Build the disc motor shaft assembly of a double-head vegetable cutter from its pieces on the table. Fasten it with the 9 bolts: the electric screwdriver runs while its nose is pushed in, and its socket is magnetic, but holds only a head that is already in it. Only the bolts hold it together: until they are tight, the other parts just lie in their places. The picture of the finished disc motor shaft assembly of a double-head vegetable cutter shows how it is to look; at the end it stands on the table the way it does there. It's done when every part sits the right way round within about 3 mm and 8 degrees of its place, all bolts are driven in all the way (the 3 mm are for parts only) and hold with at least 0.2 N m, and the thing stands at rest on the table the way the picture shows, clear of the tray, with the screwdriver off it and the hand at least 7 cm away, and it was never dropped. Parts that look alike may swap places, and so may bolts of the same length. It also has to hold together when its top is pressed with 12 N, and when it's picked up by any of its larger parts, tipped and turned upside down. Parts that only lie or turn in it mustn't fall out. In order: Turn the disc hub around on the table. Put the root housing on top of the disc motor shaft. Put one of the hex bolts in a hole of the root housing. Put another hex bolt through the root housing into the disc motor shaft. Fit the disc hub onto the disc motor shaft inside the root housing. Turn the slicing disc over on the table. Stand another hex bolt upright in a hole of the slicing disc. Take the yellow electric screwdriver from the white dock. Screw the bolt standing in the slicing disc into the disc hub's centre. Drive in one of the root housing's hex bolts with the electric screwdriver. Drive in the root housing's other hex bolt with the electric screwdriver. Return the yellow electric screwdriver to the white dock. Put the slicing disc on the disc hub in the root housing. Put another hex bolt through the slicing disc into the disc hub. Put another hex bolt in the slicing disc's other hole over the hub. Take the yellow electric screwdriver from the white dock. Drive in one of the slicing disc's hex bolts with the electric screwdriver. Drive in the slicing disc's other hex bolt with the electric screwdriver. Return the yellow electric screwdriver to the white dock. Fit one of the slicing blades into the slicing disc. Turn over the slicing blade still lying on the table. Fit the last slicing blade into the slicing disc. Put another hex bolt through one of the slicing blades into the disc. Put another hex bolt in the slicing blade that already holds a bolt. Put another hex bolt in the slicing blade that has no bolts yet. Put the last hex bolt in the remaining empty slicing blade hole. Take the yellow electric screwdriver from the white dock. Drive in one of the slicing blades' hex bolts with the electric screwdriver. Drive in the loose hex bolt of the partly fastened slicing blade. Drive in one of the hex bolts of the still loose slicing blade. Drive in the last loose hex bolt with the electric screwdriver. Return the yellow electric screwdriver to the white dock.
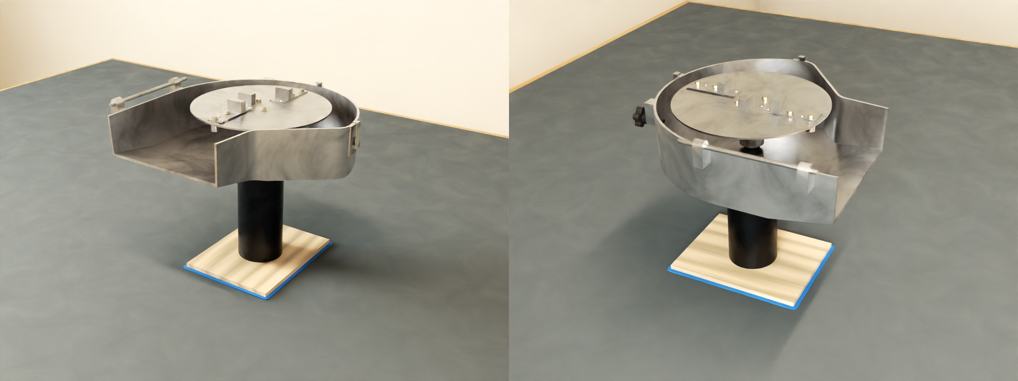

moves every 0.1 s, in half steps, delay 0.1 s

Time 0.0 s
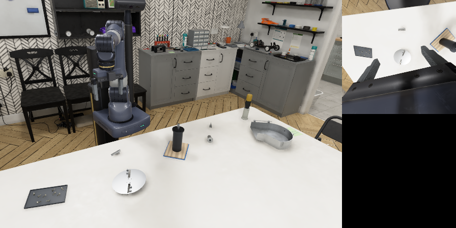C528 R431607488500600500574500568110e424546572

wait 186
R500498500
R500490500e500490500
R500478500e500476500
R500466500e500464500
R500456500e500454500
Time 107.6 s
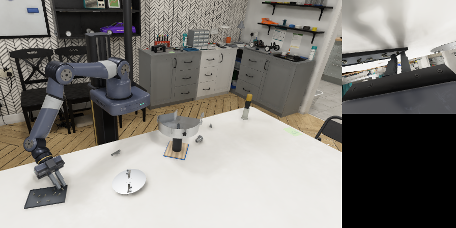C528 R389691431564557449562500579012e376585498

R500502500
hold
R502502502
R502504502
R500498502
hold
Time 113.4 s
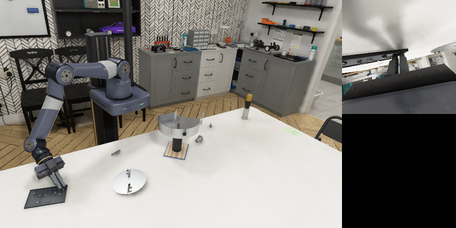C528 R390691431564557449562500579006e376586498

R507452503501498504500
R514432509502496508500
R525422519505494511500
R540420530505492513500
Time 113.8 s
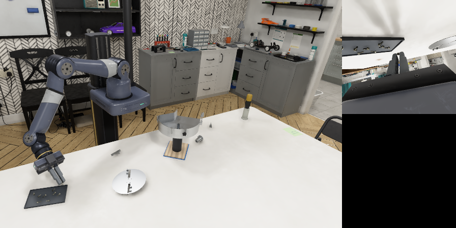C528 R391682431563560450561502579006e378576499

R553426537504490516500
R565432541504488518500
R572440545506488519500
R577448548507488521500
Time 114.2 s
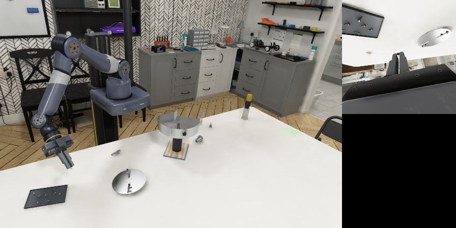C528 R401666438559568456555506583006e388554504

R577456550507488523500
R577462550507486523500
R577464552505486523500
R577466552506484525500
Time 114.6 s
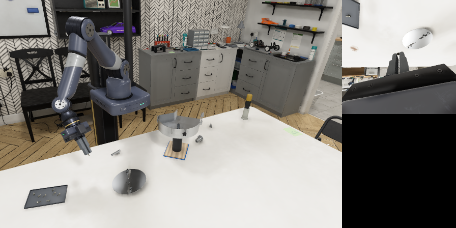C528 R418656449550579465546510588006e403537511

R578466554508484527500
R578470554508486527500
R578472554508486527500
R580474554508484527500
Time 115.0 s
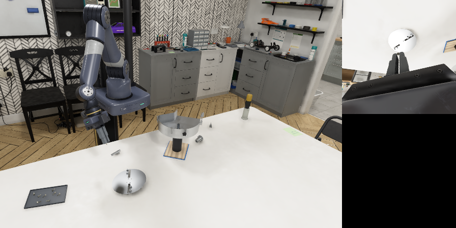C528 R435649461536590474533514593006e418525521

R582476553508484527500
R582478553509484529500
R582478555509484529500
R578480554506486527500
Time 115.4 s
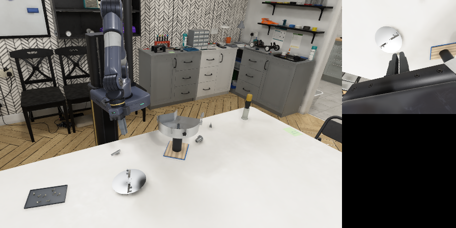C528 R453643472518597482518514597006e432519532

R577480552506486527500
R582482553508486527500
R582484553508486525500
R579484552508486525500
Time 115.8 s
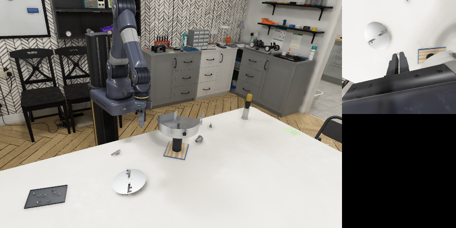C528 R471639484499599488504512599006e444517539

R577482552508488525500
R580484554507488523500
R580486556507488521500
R580488556507488521500
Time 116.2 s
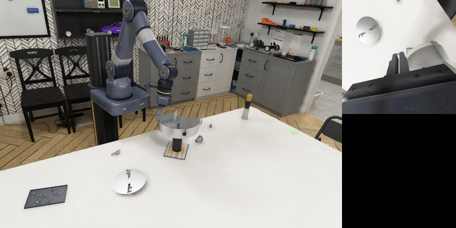C528 R489635495481598492493507600006e456520543

R582492555506488519500
R582498553506490517500
R579504552505492515500
R569514544503494514500
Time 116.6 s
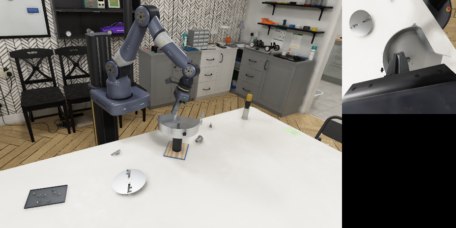C528 R508634508467594494484501599006e471526546

R559524536502494510500
R538538524504496507500
R517550513503498503500
R503564505500498502500
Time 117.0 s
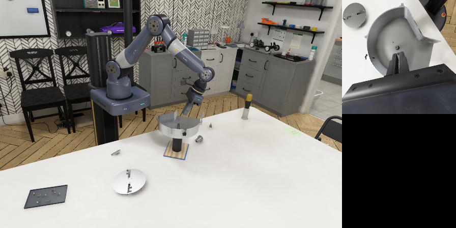C528 R521639515459591495480497598006e483535547

R497568503
R496558501
R498538498
R496518499
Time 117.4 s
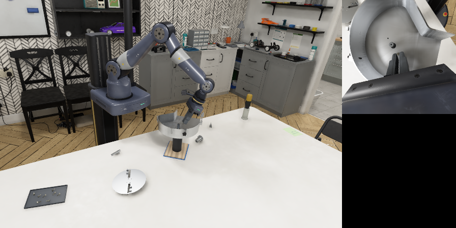C528 R522653516458590494479496598006e489543545

hold
hold
hold
R498498500
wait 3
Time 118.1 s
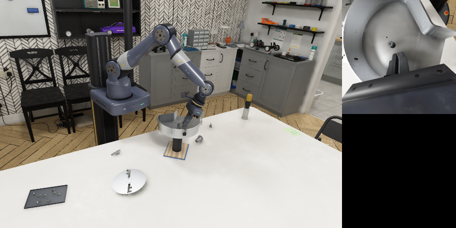C528 R522655516458591494479496598006e490544545

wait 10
R498500498
R497502497
R495502497
R496502499
hold
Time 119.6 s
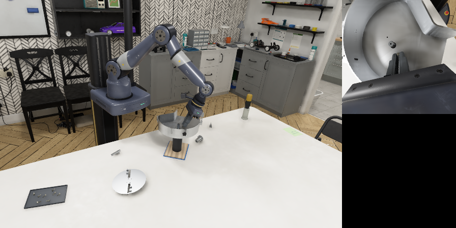C528 R521656516458591494479496598006e490544544

R498500500
hold
hold
hold
R496500501
hold
hold
R498500500
hold
R498500500
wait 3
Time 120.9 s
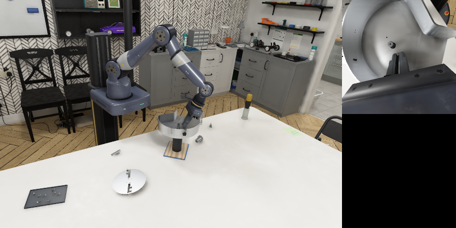C528 R521657516458591494479496598006e490545544

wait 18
R498500500
hold
R498502500
hold
hold
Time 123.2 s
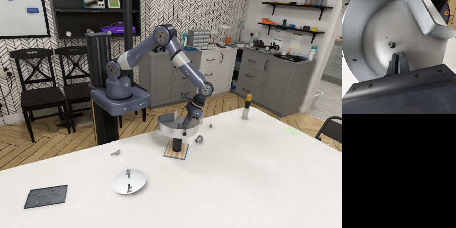C528 R521657516458591494479496598006e491545544

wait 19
R498498500500500498514
hold
hold
R498498500500500500493
